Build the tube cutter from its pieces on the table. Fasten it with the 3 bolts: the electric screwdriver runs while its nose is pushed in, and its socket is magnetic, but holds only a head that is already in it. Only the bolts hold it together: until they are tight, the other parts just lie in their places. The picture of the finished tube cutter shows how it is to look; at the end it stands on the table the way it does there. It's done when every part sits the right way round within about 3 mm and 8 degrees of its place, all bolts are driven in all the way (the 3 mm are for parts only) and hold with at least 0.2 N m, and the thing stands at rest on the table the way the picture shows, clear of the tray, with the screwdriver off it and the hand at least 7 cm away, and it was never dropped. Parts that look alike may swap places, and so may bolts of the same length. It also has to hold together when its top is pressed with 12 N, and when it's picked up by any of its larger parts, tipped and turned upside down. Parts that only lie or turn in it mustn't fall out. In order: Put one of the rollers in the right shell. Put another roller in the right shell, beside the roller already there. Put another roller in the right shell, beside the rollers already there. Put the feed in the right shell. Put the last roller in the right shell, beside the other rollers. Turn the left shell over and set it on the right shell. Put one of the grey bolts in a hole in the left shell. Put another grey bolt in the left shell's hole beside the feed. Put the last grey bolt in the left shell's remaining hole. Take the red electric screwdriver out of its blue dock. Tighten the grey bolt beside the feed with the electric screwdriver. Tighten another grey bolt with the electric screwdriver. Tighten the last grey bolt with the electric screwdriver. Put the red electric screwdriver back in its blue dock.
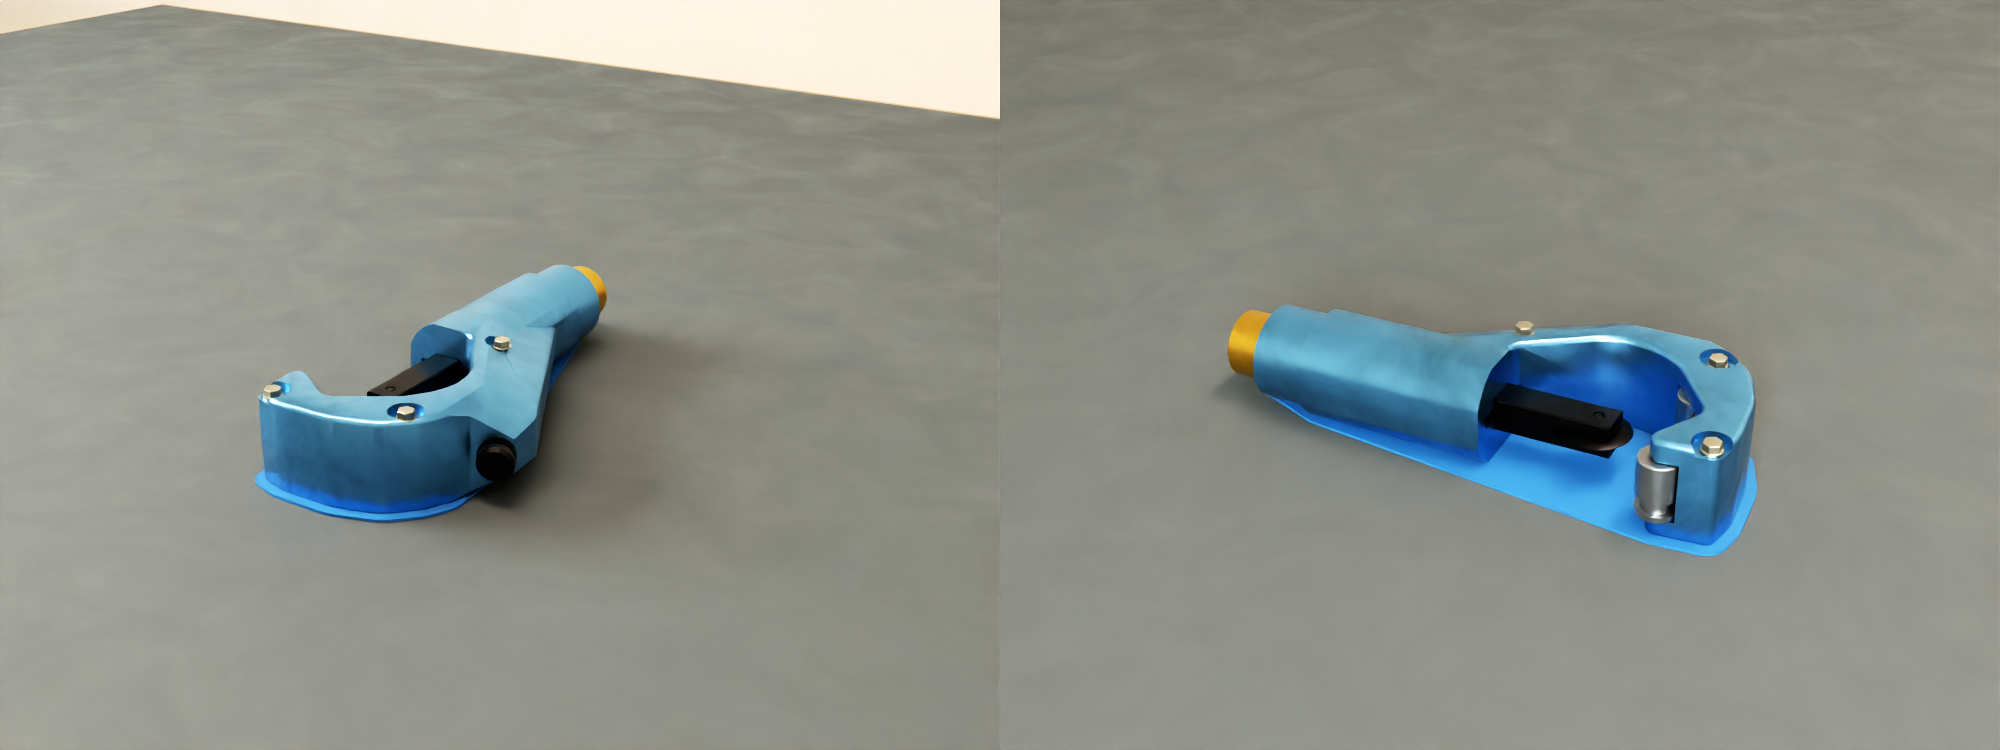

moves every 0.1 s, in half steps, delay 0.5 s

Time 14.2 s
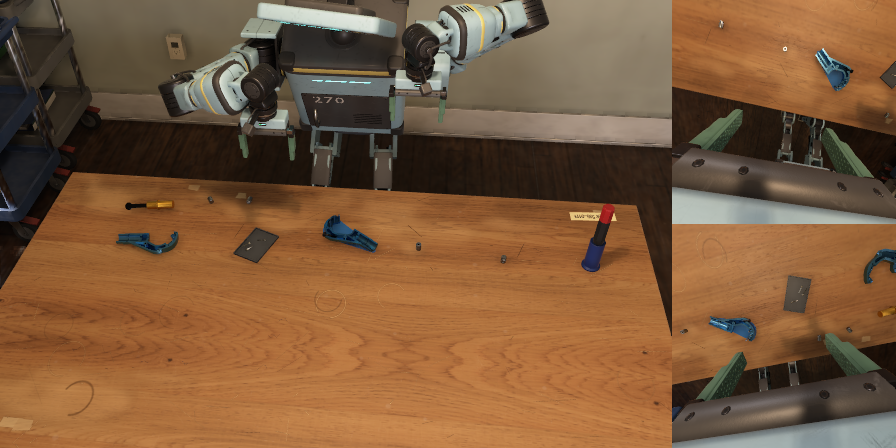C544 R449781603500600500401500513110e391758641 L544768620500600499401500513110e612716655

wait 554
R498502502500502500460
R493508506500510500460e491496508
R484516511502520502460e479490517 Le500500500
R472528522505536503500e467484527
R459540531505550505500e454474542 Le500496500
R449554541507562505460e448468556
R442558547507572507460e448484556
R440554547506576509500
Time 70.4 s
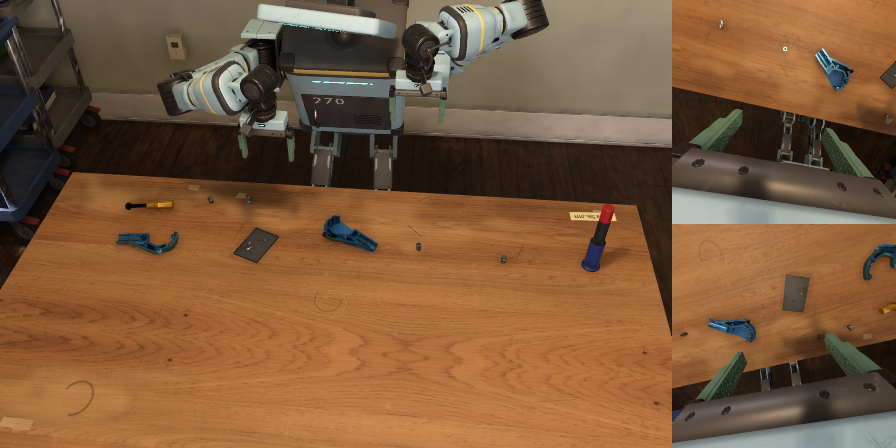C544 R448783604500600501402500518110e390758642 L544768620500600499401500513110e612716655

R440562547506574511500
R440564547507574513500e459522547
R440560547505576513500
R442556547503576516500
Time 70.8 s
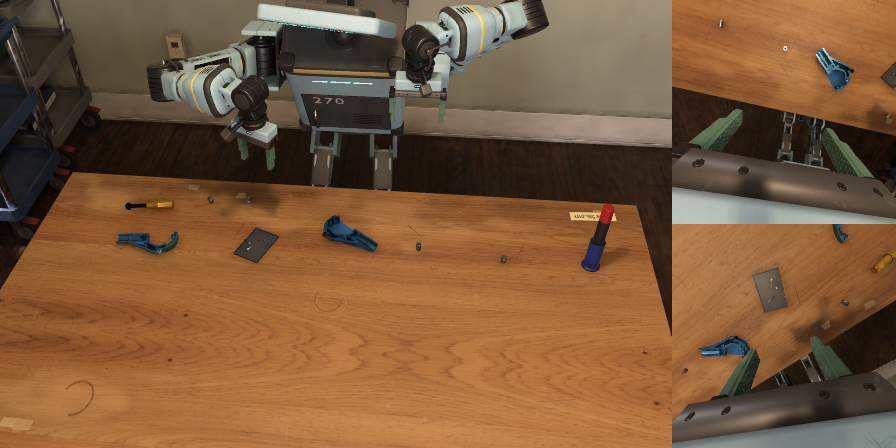C544 R437794613497600507422494562058e378753654 L544768620500600499401500513110e612716655

R442558547504574518500
R441562549504574518500
R439562549502574518500e470522555
R441562549500574520500
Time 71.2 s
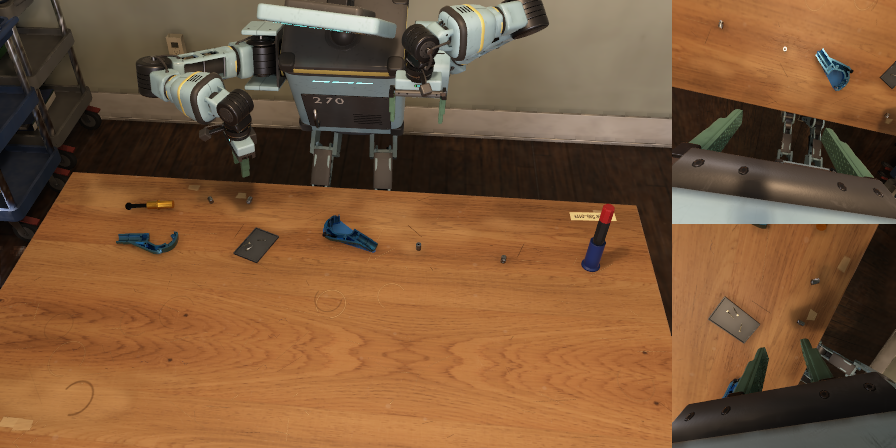C544 R424808623493599514469485594046e368758665 L544768620500600499401500513110e612717655

R443562548500572522500
R442562547501572524500
R445556542499568523500
R451548539498558521500
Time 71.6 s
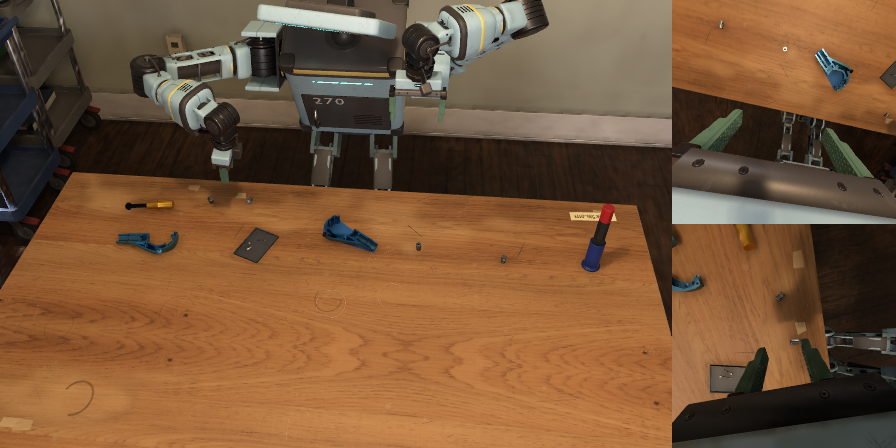C544 R411821634490597521527482595046e361764676 L544768620500600499401500513110e612716655

R462538532499546516500
R476526521500530512500
R486514509500516508500
hold
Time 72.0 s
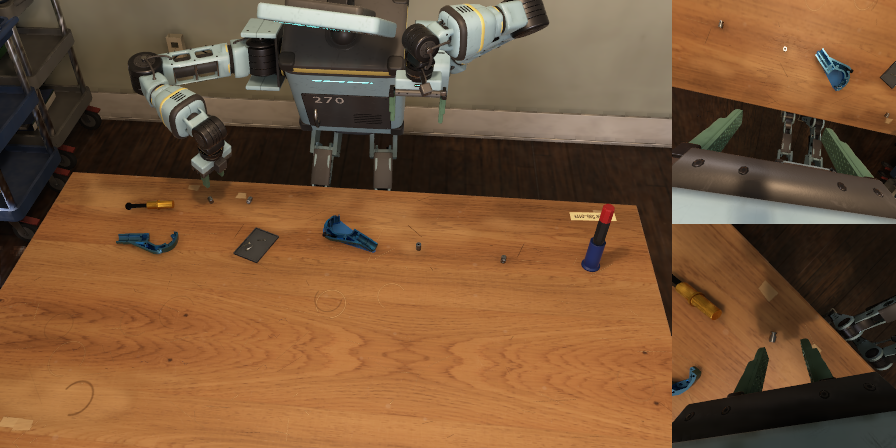C544 R398835644487595527575491566046e357769687 L544768620500600499401500513110e612716655

hold
R500500500500500500500
hold
hold
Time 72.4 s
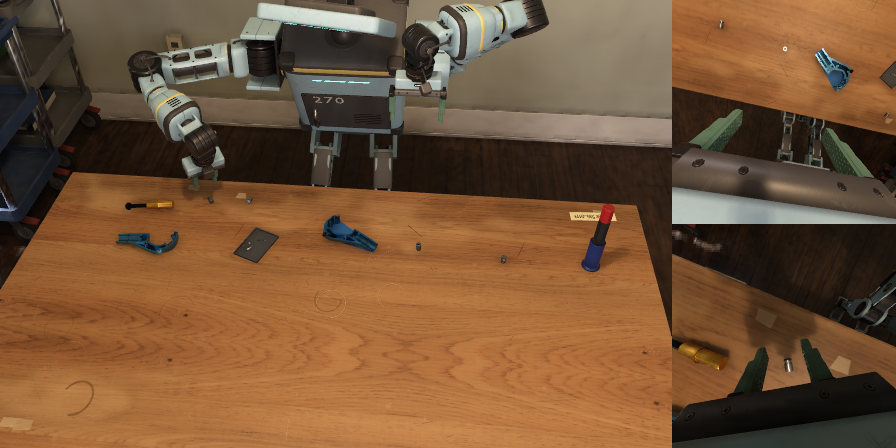C544 R392841649485594531589500545046e356771692 L544768620500600499401500513110e612716655

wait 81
R502500500500500500484
R503502495507500503500
R505502487513500505500e513492452
R512506477527502513500
R518508468539502519500
R520518467543502522500
R514524471539502521500e562514393
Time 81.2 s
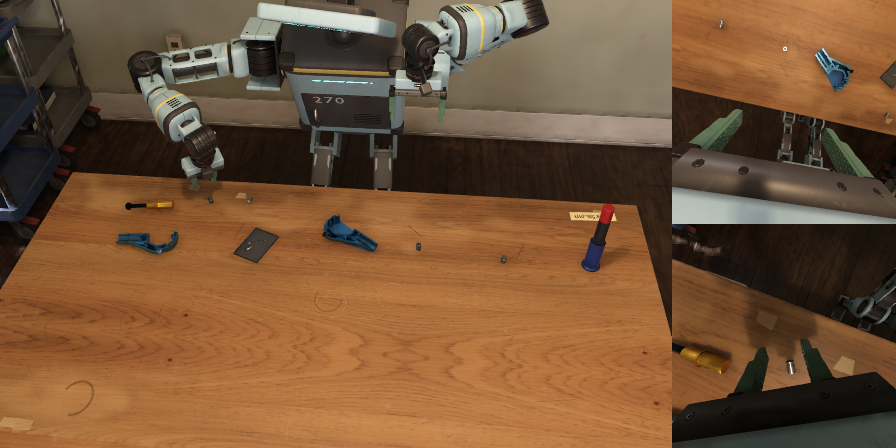C544 R392841649485594531589500545037e356772691 L544768620500600499401500513110e612716655

R509526484525502513500
R503522495e522500469
R500516500
R500506498
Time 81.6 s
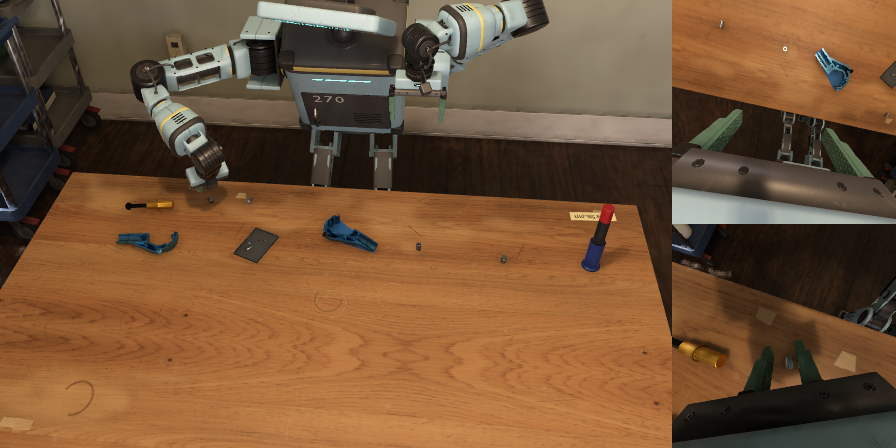C544 R394842645477584549590499544030e362771675 L544768620500600499401500513110e612715655

hold
hold
hold
hold
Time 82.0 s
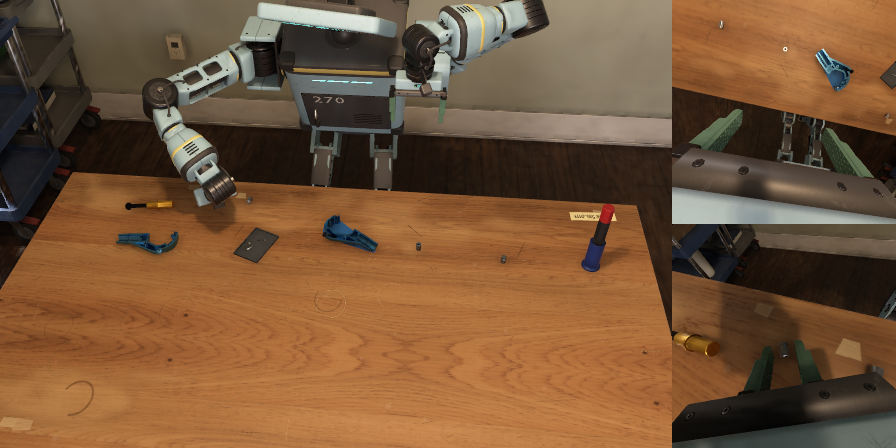C544 R397848641470570565591500542030e371773659 L544768620500600499401500513110e612716655

hold
hold
hold
hold
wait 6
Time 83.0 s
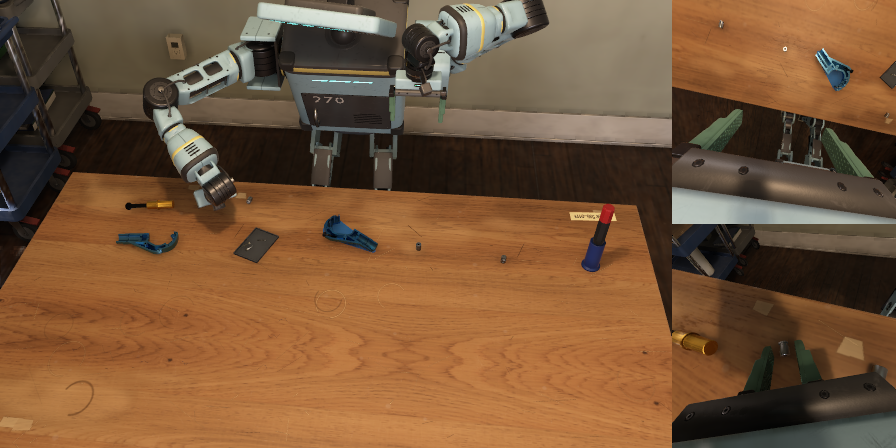C544 R397848640470571564591500542030e371773659 L544768620500600499401500513110e612716655

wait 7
R500502500
R500506500
R500506502
R500506502
R498506500
R498506500
R500506500
R502506500
R500504500
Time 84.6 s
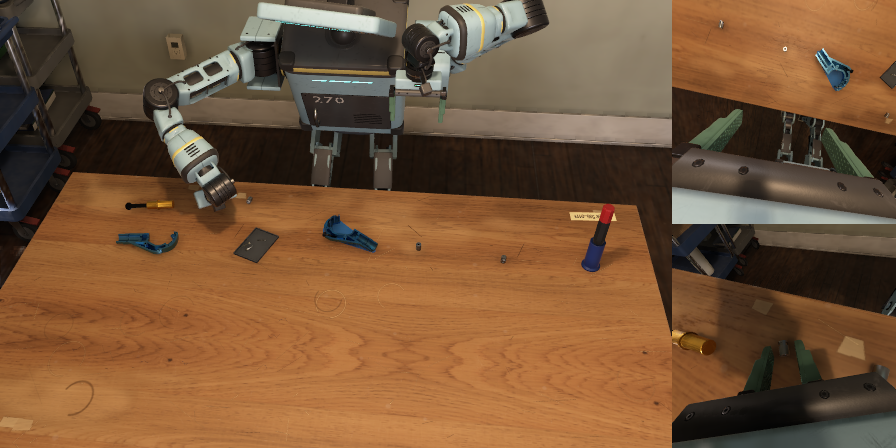C544 R397849640470571564591500542030e371774659 L544768620500600499401500513110e612716655

R500500500
hold
hold
hold
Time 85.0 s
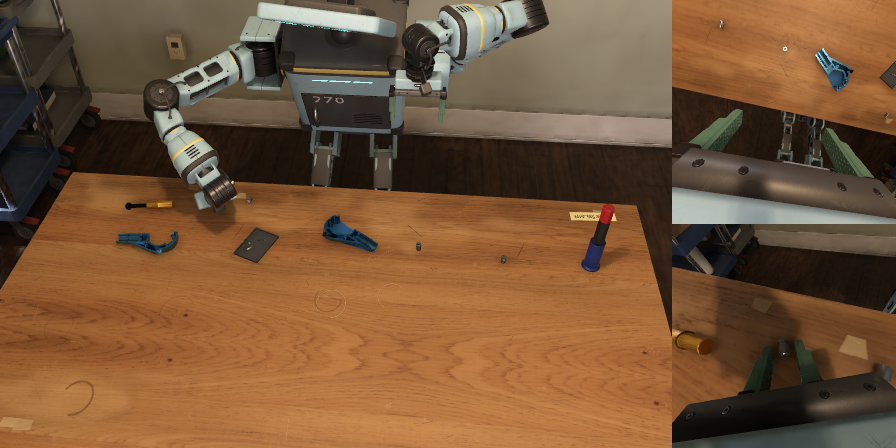C544 R397850640470571564591500542031e372774659 L544768620500600499401500513110e612716655

hold
hold
R500500500500500500470
hold
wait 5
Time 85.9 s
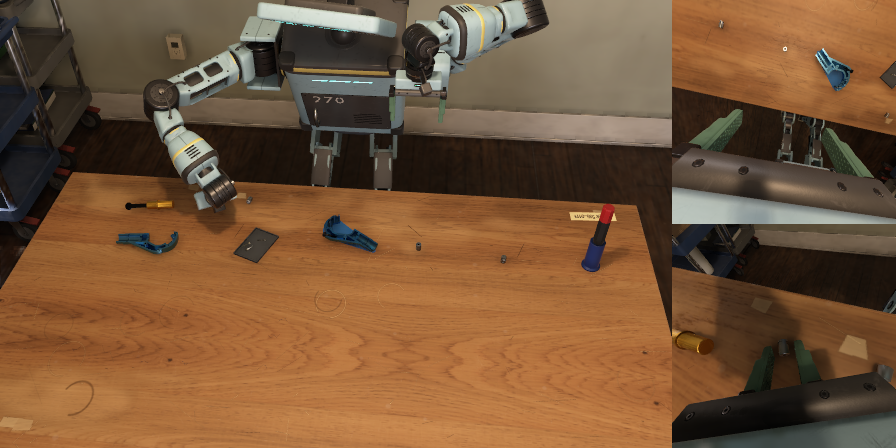C544 R397850640470571564591500542022e372774659 L544768620500600499401500513110e612716655

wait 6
R500498500
R500490500
R505480497498500500500
R525476491490500502500
R547474482478502502500
R572478473466504505500
R589482467458506504500
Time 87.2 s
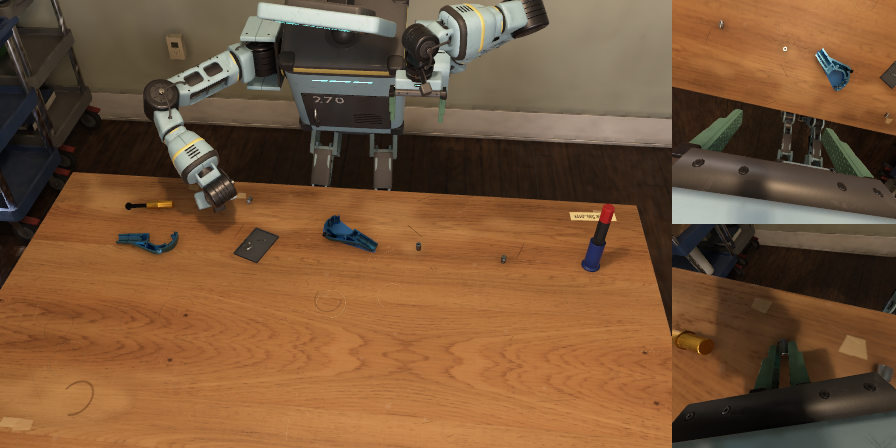C544 R397850640470571564591500542013e371774659 L544768620500600499401500513110e612716655

R597486464451508502500e523478473
R599488465447510501500
R599488465445512499500
R601488463442512496500
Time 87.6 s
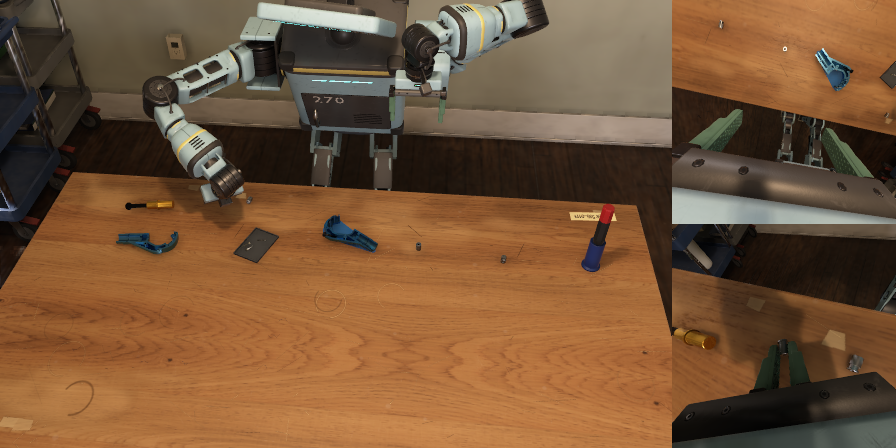C544 R406844637469579553591509540013e372771657 L544768620500600499401500513110e612716655

R599488465441512492500
R599488465439514490500
R599488465440514488500e558498455
R601488463442512485500
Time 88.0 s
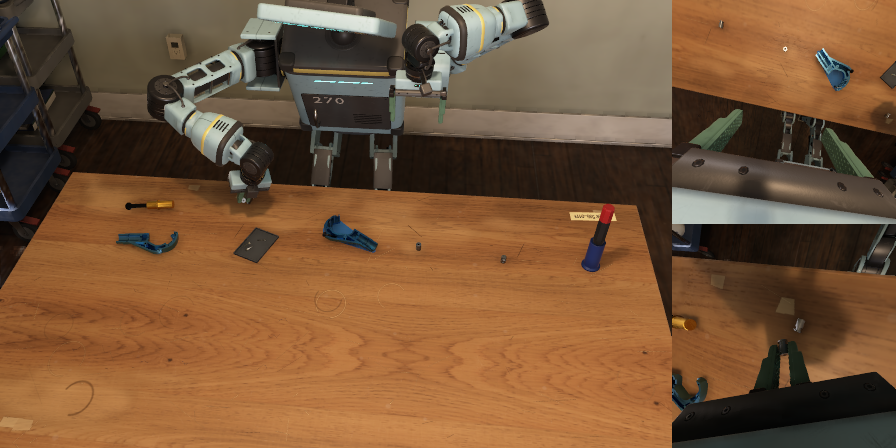C544 R425842630470592525593523530013e377768652 L544768620500600499401500513110e612716655

R599488464445512483500
R599488464447510480500
R601490463451508479500e586522462
R597492464455508481500
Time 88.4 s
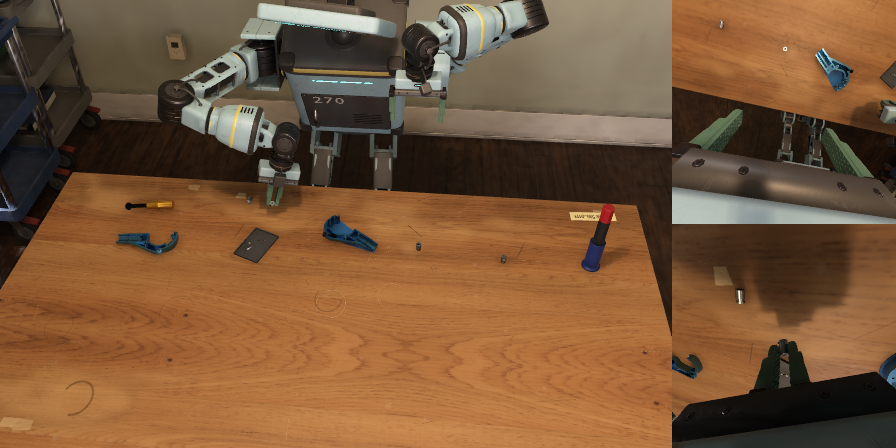C544 R450839621476595479596526506013e389766642 L544768620500600499401501513110e612716655

R579500469466506484500
R559512478477502488500
R530516486487500495500
R507518496e514508497
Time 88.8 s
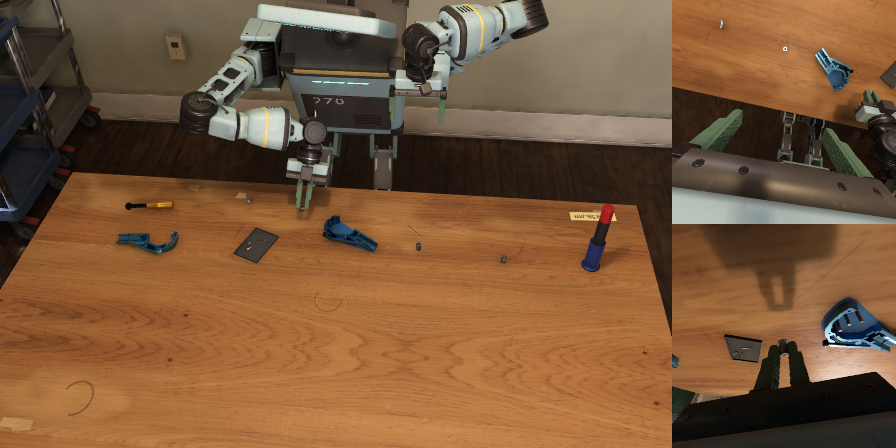C544 R472836613485582445599511490013e407770632 L544768620500600499401501513110e612716655

R500512500
hold
hold
hold
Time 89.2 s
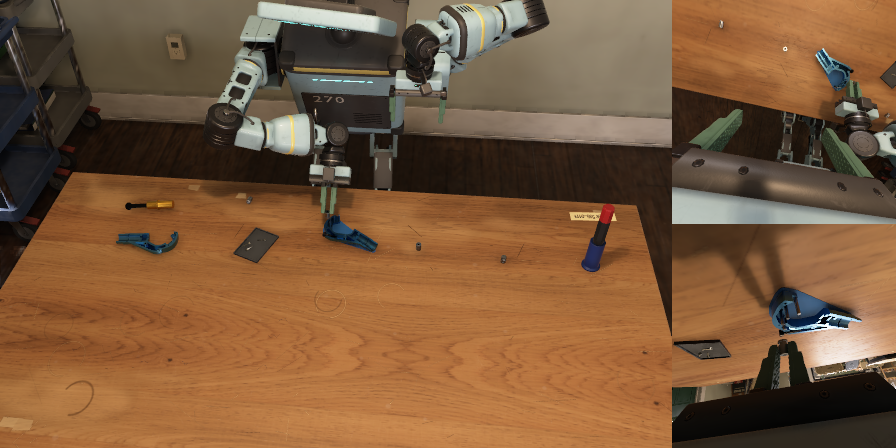C544 R485838608490571430599500487013e419776629 L544768620500600499401500513110e612715655

hold
hold
hold
hold
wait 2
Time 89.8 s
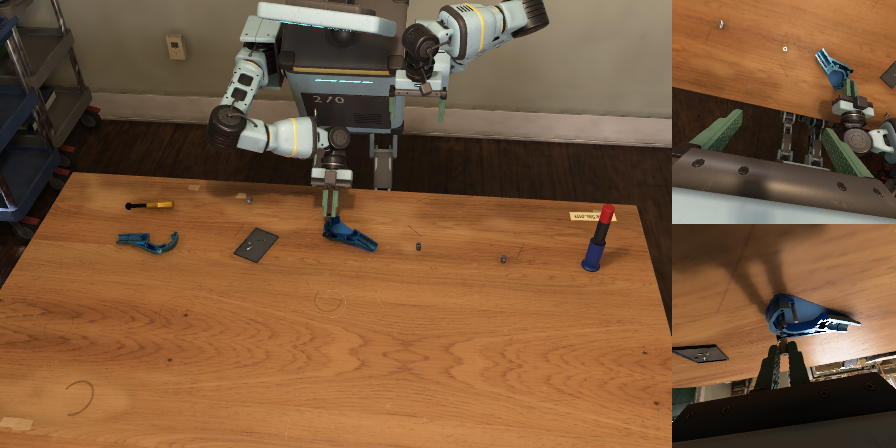C544 R485839608490571430599500487013e419776628 L544768620500600499401500513110e612715655

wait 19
R500504500
R500508500
R500508500
R502506498
R502504498
R500504500
hold
R500504500
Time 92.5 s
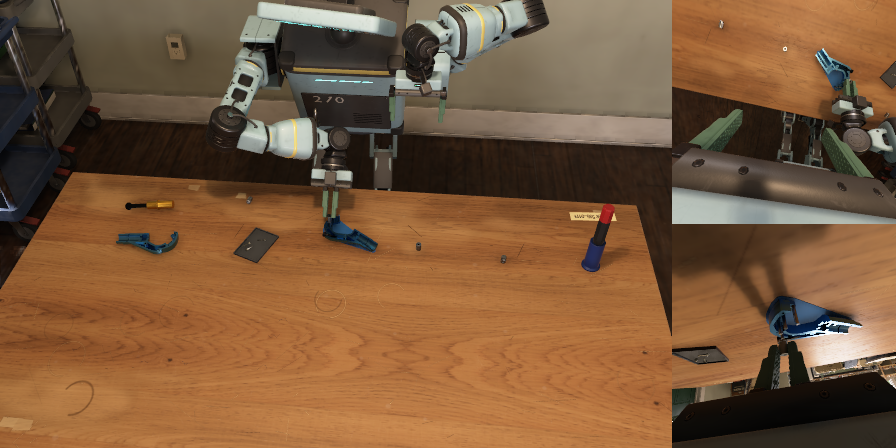C544 R485840608490571430599501487013e420777628 L544768620500600499401500513110e612715655

hold
R498504498
hold
R500506498
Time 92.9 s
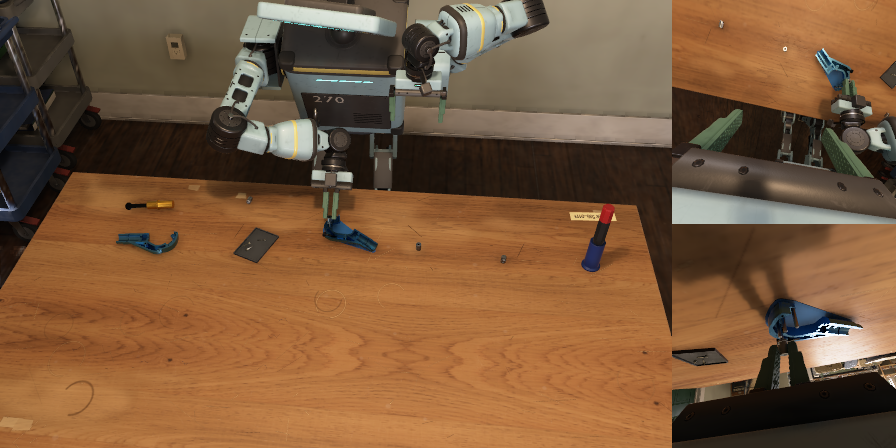C544 R485841608490571430599500487013e420778628 L544768620500600499401500513110e612715655

R499506496
R500508498
R500510498
R500510498
R500508498
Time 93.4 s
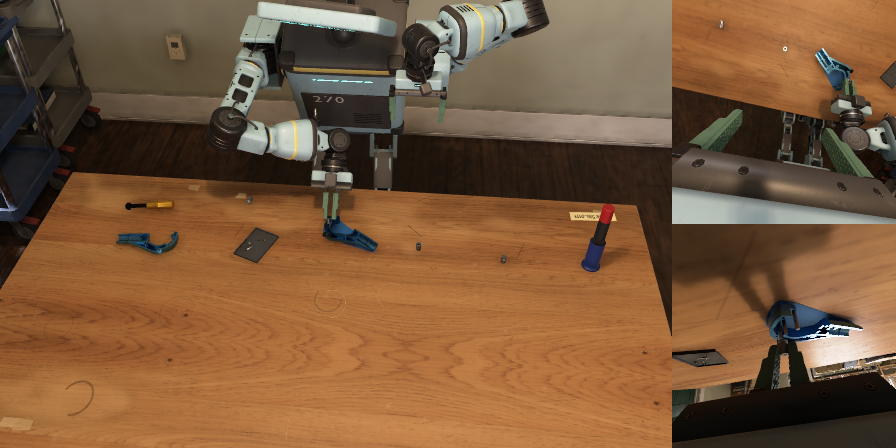C544 R485842608490571430599500487013e420778629 L544768620500600499401500513110e612715655

R500510498
R500510498
R500508498
R500506498
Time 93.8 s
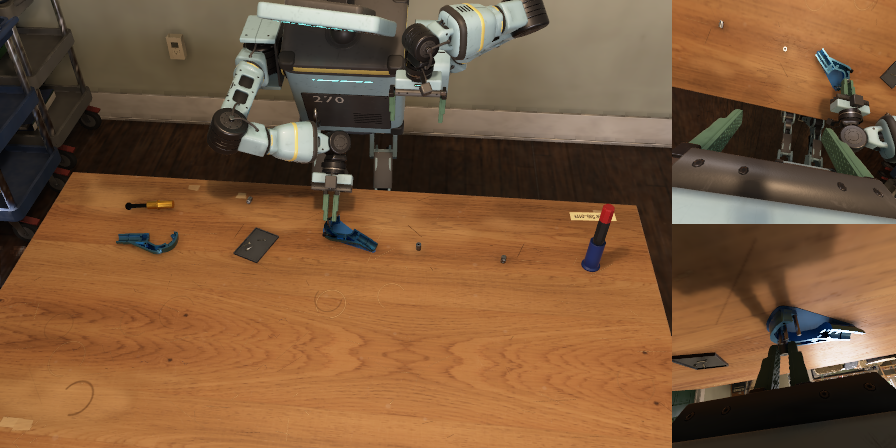C544 R485844608490571430599500487013e420780629 L544768620500600499401500513110e612715655

hold
hold
hold
hold
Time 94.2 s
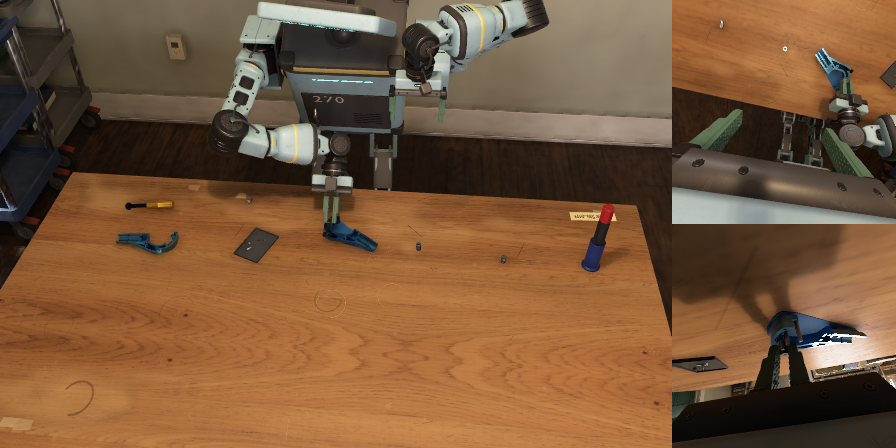C544 R485845608490571430599500487013e420781629 L544768620500600499401500513110e612715655

hold
R500500498500500500514
R500500498500500500505
hold
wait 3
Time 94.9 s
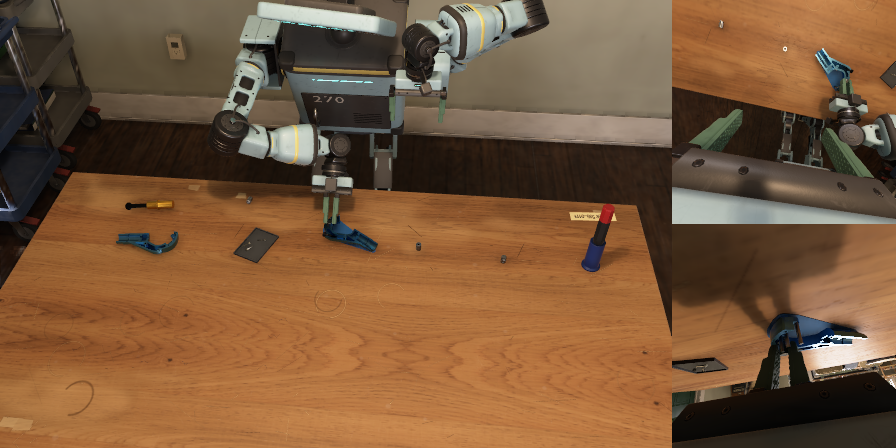C544 R485846608490571430599501487015e420781629 L544768620500600499401500513110e612715655

hold
hold
hold
hold
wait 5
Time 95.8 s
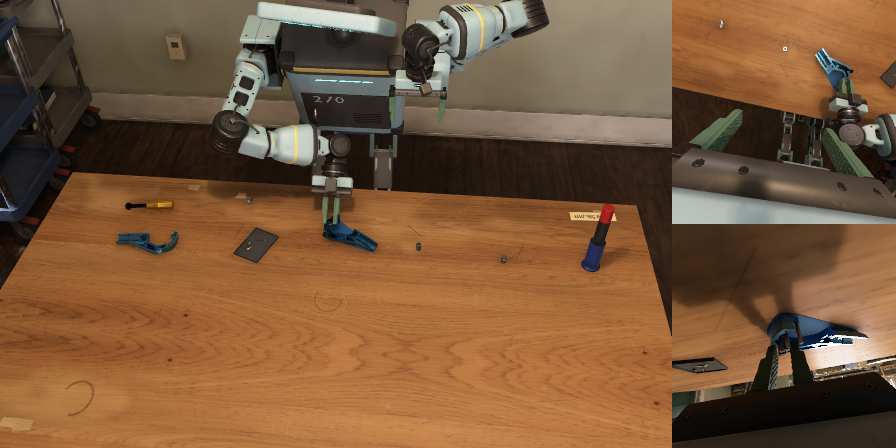C544 R485846607490571430599501487018e420781629 L544768620500600499401500513110e612715655

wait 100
R500498500
R500490500
R492480500502502498540
R473472499505502495540
R453470499507502493540e438468515
R427478501512504489540
R410488500516506487536
R402494502517506484500e376478564
R400494500519506482500
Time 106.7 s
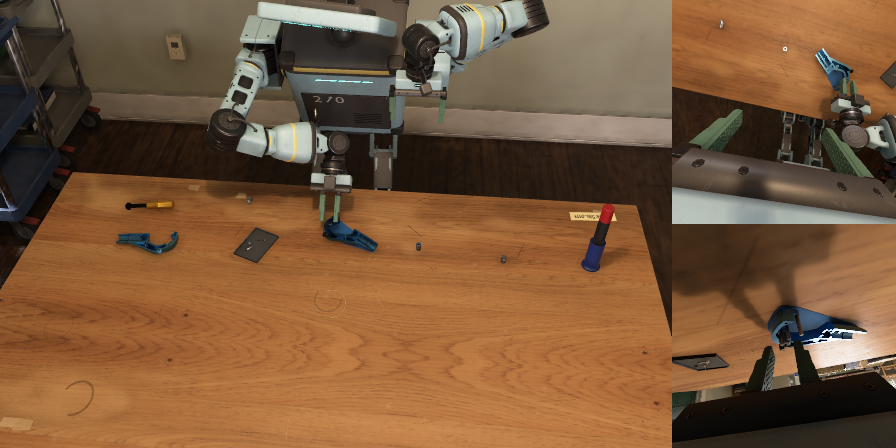C544 R483842607491572431599499486042e416779629 L544768620500600499401500513110e612715655

R400496500521508483500
R402498502521510483500e404482589
R402496500523510483500
R400494500525510483500
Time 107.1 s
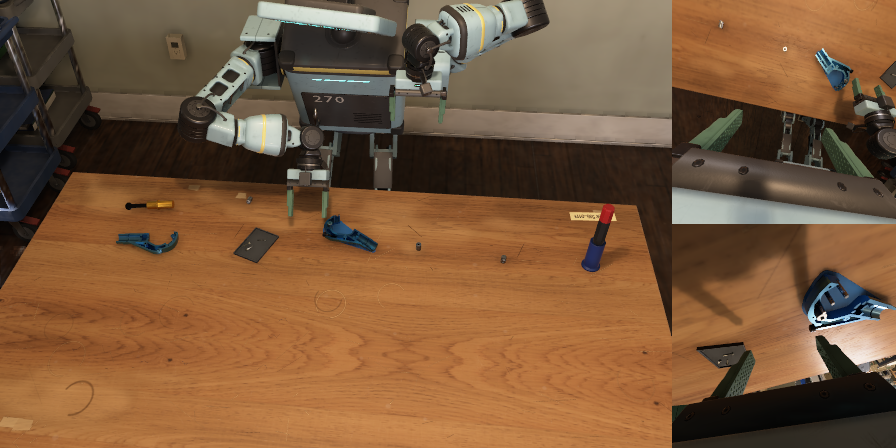C544 R467839608495579438598492482092e399774636 L544768620500600499401500513110e612715655

R398492500523510485500e443486591
R399498506525510485500
R402500510525512485500
R403502516528512486500
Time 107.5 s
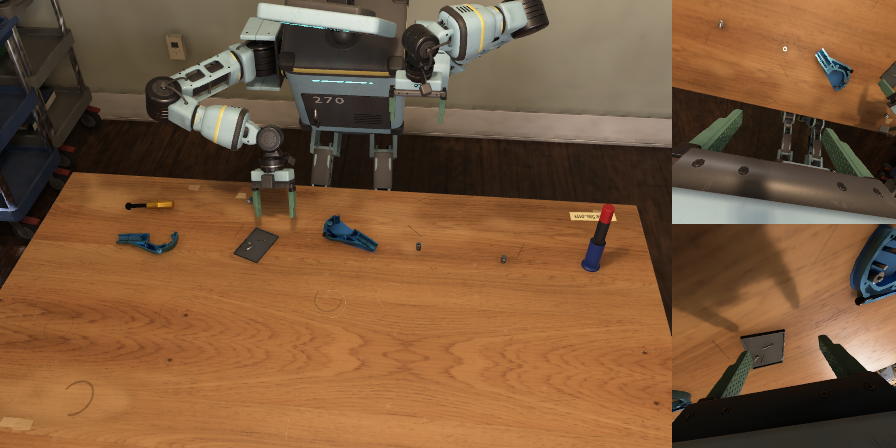C544 R443838608504589454594482473093e371769659 L544768620500600499401500513110e612717655

R403500524528512486500
R404502532528512488500
R408504541529512490500
R409502545529512490500
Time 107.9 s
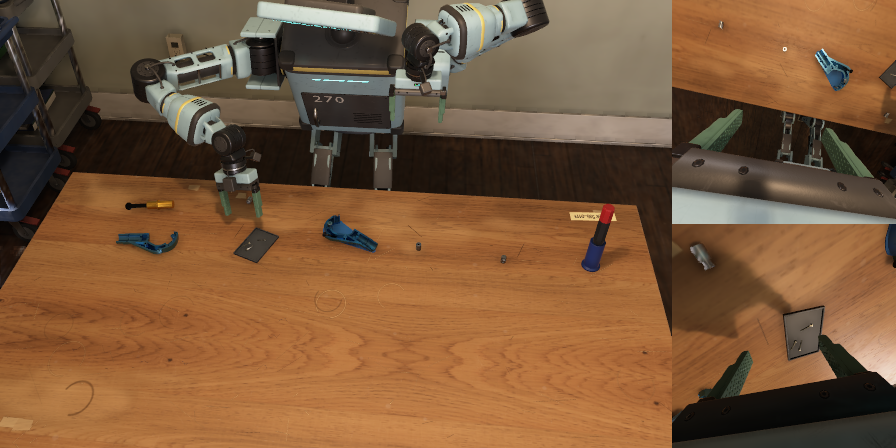C544 R421837609513595470589476461093e360768678 L544768620500600499401500513110e612715655

R410504547529512490500e493498534
R410504547529512490500
R410504547527510492500
R410506549527510494500
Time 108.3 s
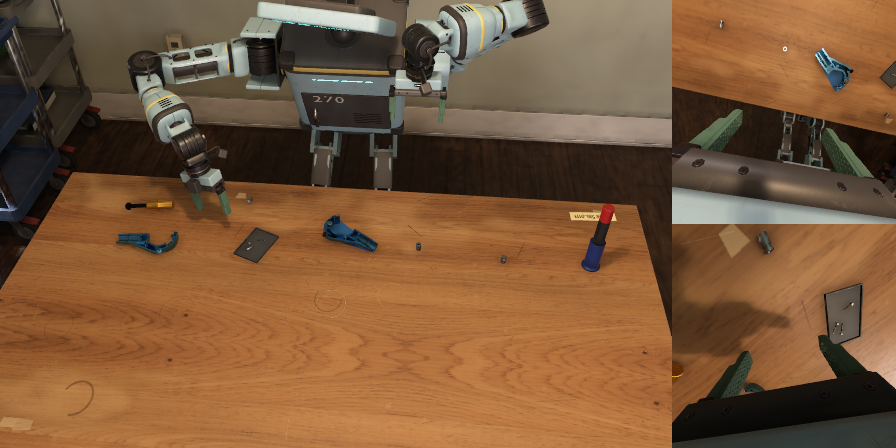C544 R400837616520597489582477448093e356769691 L544768620500600499401500513110e612715655

R410504547527510494500
R408502547526510497500
R408502547524510497500
R414506546524508497500
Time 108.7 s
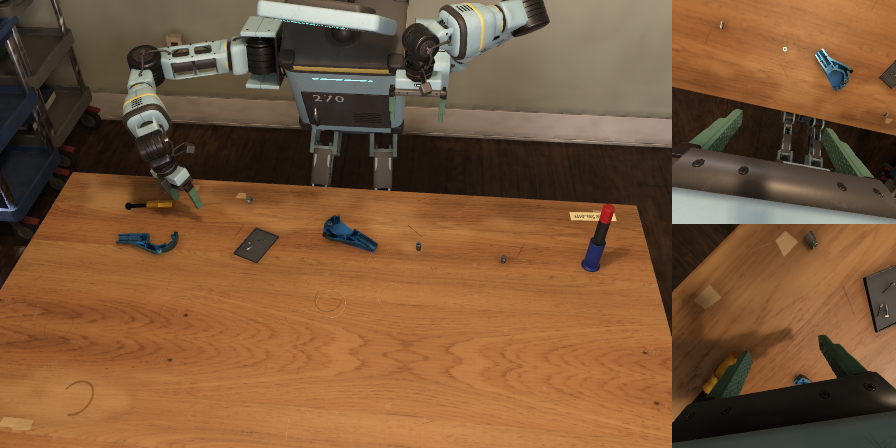C544 R380838627528596507576483437093e355769697 L544768620500600499401500513110e612715655

R428508539520506498500
R447512529514504499500
R467514517
R485514507502500502500
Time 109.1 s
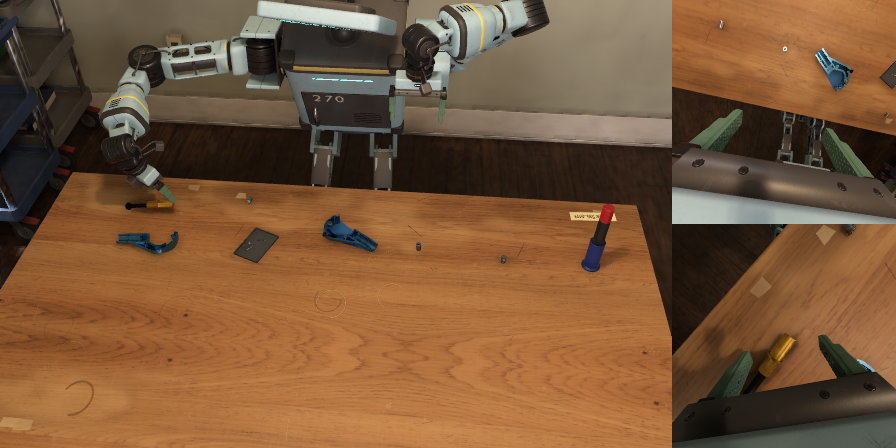C544 R359838637533592523570492429093e355771698 L544768620500600499401500513110e612715655

hold
R498504500
hold
hold
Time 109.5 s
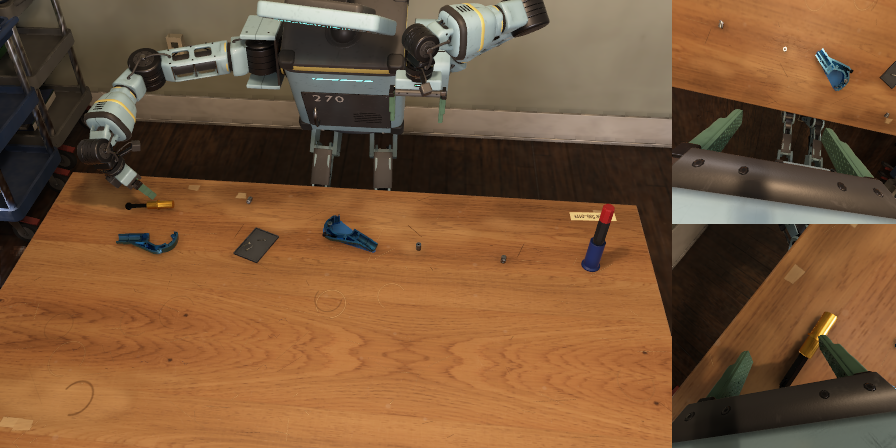C544 R348840644536588531567498426093e355772696 L544768620500600499401500513110e612715655

hold
hold
hold
hold
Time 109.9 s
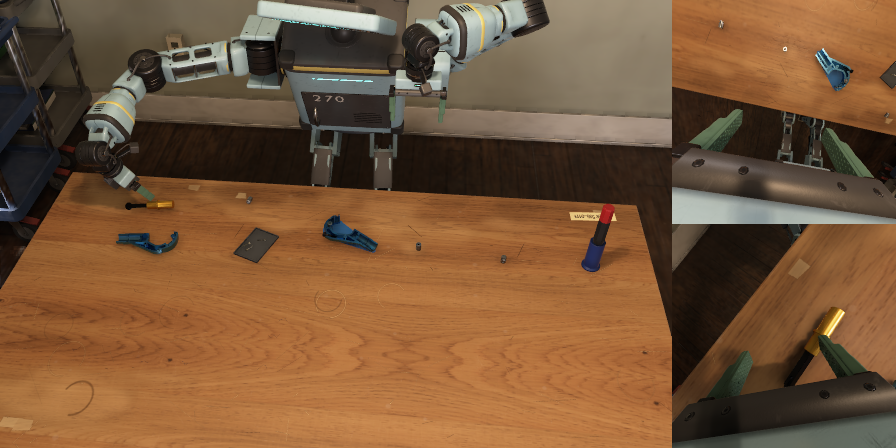C544 R347842644535588532568499426093e355772695 L544768620500600499401500513110e612715655

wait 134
L502500498
L509498492498498500500
L519496484495498503500
L532492475493496504500e522510518
L546492466489494504500
L561490459487494505500e537518531
L576490452485492507500e542522536
L588494449483492508500
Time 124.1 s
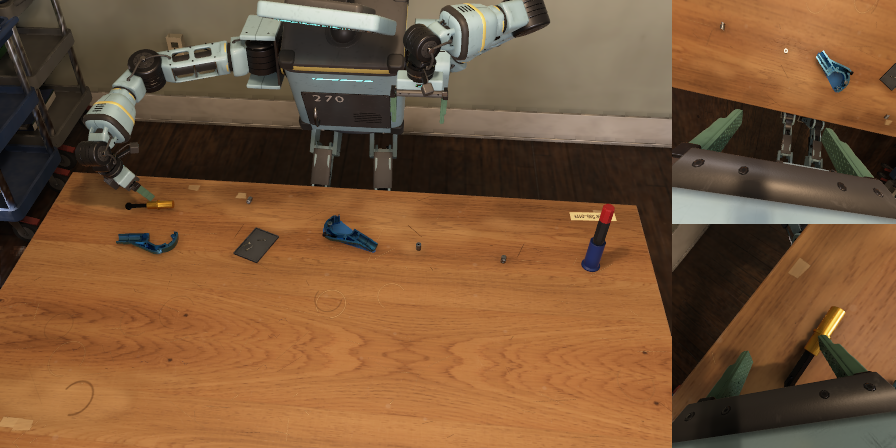C544 R347842644535588531568499426093e355772695 L546768618499600497401500512110e614716656

L600500451483492506500e551546541
L610508451483490506500e550550545
L617516456483492506500e552562543
L622530459482494504500e551574539
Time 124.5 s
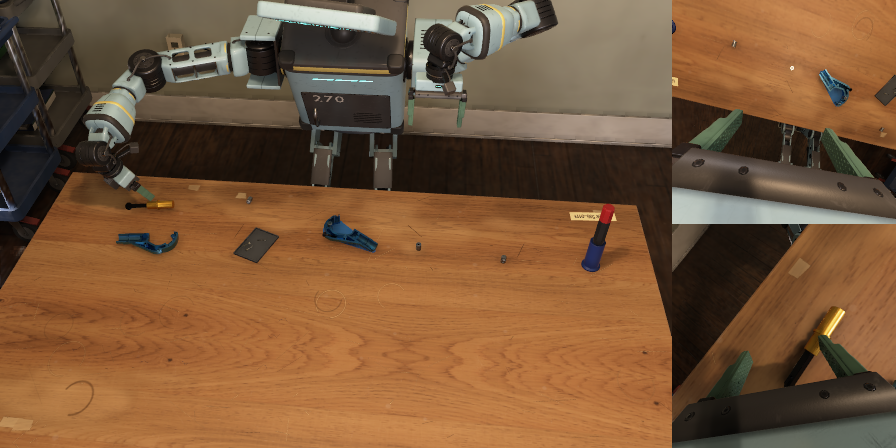C544 R347842644535588531568499426093e355772695 L557766611496599489400497508110e620719660

L621548461486494503500e545582532
L613562465488496502500e538590525
L602578469490500502500e532598518
L586592470494504501500
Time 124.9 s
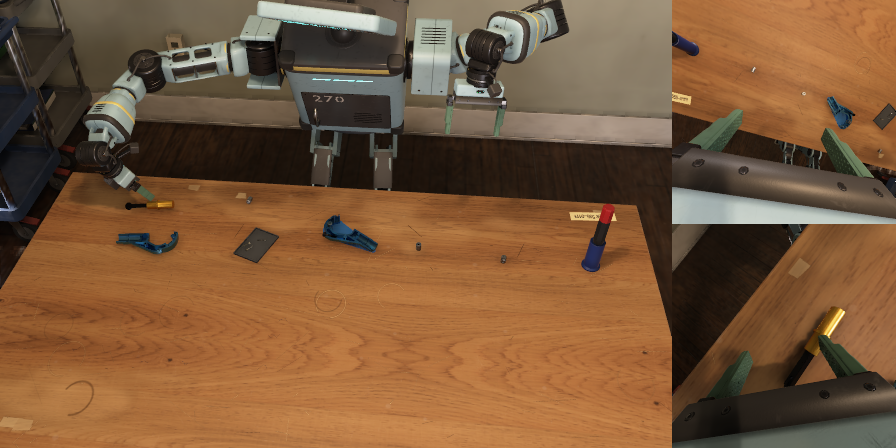C544 R347842644535588531568499426093e355772695 L583767599491596475400491501110e634732671

L565602468496508499500
L543610469497512496500e504600489
Re500502500 L522608467497516496500e496594480
R500498500 L503606463497520495500e488592470
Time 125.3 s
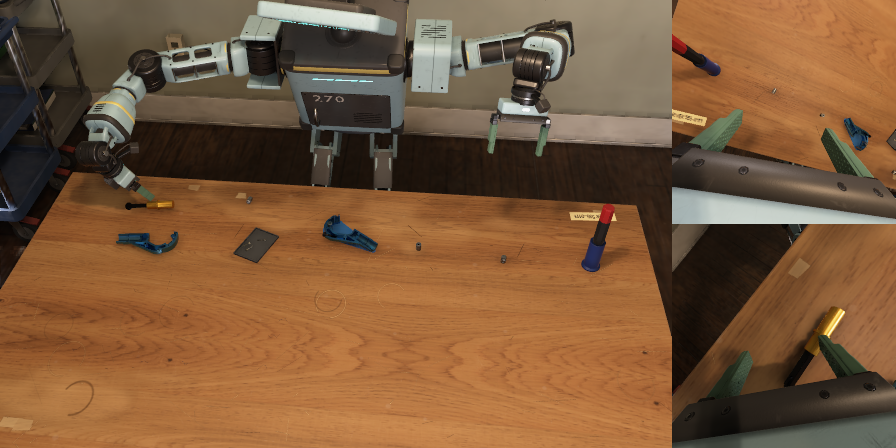C544 R347842644535588532568499426093e355772695 L608780591489593466401488500110e643752677

L484602462499522494500
L468600464501522494500
L460580463498524492500
L454570466498524492500
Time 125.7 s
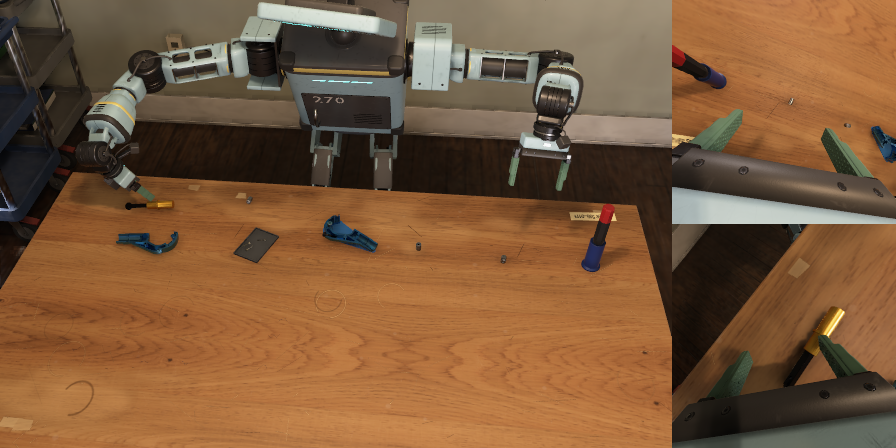C544 R347842644535588532568499426093e355773696 L617801585487593466401489508110e644769676

L453560471498522492500e472540465
L456546474498520492500
L461534477499516494500
L468526484499514496500
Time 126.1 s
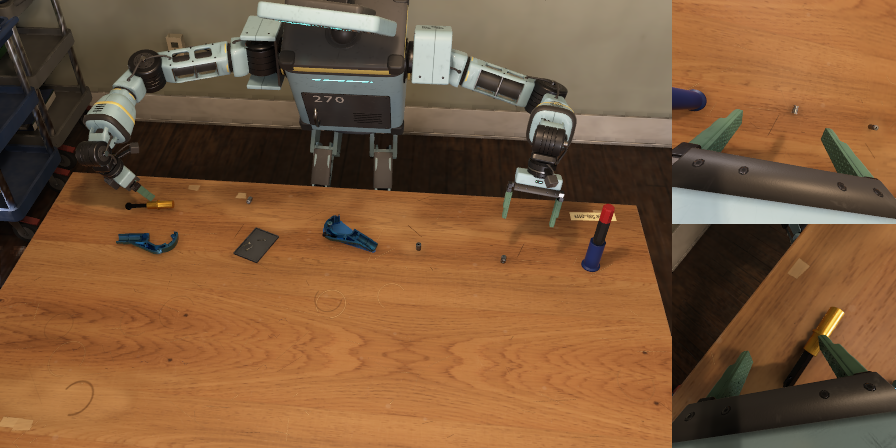C544 R347842644535588532568499426093e355772695 L612824576485593468404494527110e638791666

L480516490497510496500
L489510494
hold
hold
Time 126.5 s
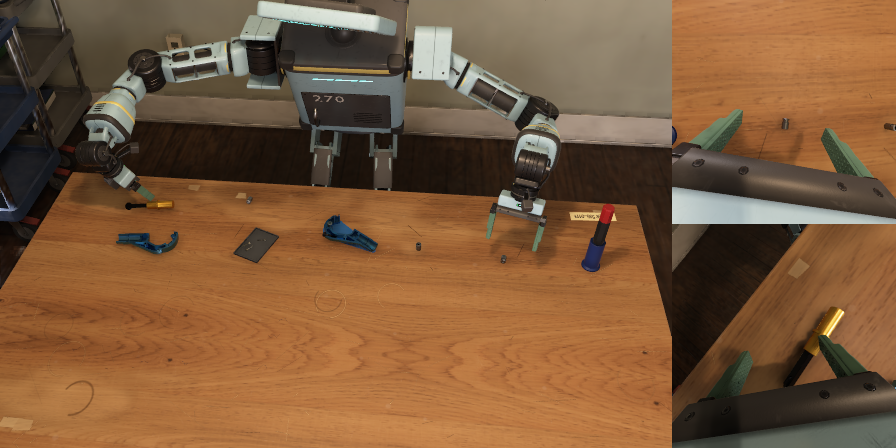C544 R347842644535588532568499426093e355772695 L602835570485594470409499542110e632799659

hold
hold
hold
hold
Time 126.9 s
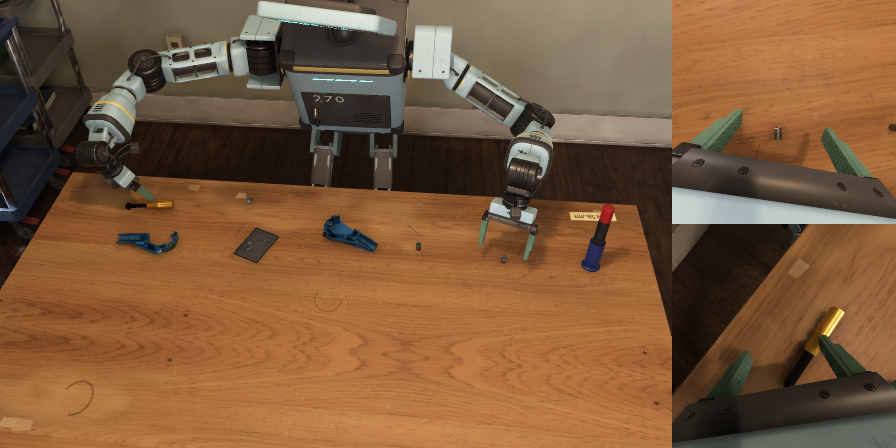C544 R347842644535588532568499426093e355772695 L599837568485594469411501546110e631801657

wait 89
L500500500500500500460
L500502502498498500460
L503504505492496502460
L506510511485494505500
L509516514475490509460e535476562
L511518516468486513460e543454573
L511518516466486513460e545426568
L507520515466486513467e537414550
